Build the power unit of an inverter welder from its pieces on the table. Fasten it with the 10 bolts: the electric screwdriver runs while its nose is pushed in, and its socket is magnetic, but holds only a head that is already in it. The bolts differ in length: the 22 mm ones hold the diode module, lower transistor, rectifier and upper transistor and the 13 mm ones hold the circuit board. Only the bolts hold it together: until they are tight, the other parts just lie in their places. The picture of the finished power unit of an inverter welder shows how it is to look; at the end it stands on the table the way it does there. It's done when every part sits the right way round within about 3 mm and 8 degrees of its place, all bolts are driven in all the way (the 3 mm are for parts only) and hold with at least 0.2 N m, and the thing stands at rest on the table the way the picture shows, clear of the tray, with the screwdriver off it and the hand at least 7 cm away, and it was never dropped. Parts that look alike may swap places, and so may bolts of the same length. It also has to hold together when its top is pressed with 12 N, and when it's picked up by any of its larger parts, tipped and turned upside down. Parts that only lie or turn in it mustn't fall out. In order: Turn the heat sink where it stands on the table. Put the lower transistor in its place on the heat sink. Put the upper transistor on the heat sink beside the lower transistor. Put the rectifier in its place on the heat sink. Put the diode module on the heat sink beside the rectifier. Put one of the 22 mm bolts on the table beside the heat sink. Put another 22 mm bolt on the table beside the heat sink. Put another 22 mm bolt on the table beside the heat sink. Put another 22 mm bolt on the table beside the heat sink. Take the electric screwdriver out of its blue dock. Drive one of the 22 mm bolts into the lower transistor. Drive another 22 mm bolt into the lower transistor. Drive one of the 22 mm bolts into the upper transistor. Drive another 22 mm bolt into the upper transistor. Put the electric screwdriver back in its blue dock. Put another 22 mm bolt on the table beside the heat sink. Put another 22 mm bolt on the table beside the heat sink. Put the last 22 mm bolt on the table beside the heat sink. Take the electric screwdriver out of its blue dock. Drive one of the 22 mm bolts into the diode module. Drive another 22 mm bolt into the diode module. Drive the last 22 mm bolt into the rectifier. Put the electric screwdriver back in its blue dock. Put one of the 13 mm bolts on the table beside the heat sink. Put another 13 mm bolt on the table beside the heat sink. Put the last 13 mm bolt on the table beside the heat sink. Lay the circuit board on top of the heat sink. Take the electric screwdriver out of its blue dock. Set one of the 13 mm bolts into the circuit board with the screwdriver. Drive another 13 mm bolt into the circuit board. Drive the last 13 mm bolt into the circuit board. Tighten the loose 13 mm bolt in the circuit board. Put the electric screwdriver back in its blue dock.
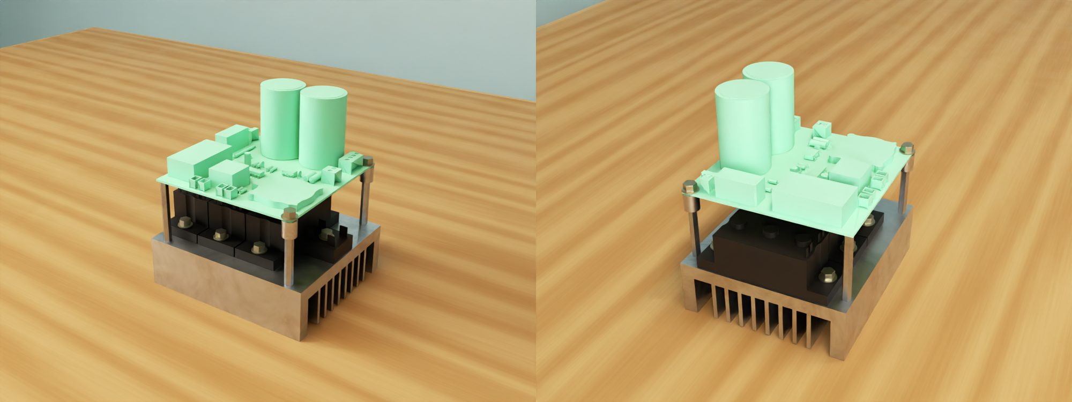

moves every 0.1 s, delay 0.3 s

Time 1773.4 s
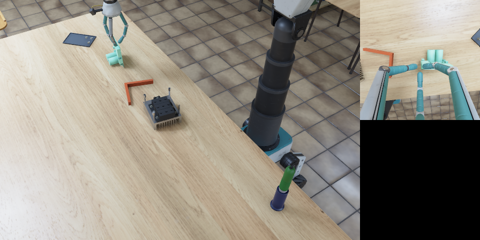C547 R428752606504600499512501599017t500485699i513507700m487508699e499664665

B500439499
B500442500
B500445500
B500449500
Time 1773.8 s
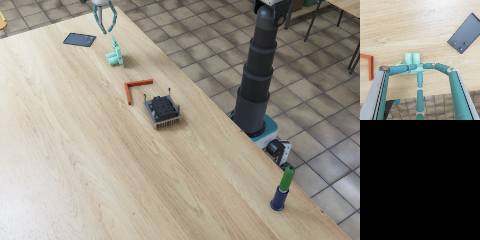C547 R414751628504600499512500599017t500485699i513507700m487508699e483664688

B501453500
B501458500
B500463500
B500468500
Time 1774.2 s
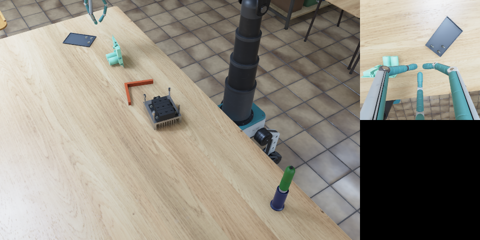C547 R400752650504600499513500599017t500485699i513507700m487508699e470663709

B500473500
B500479500
B500484500
B500490500
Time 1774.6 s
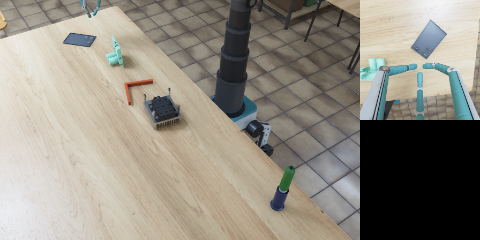C547 R391751663504600499512500599017t500485699i513507700m487508699e461663722

hold
hold
hold
hold
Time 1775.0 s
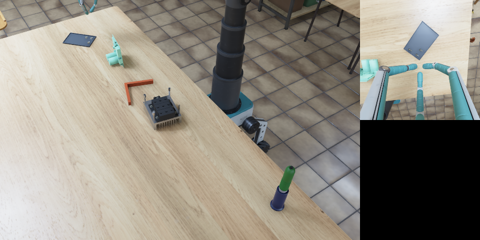C547 R387751669504600499513500599017t500485699i513507700m487508699e457663729

hold
hold
hold
hold
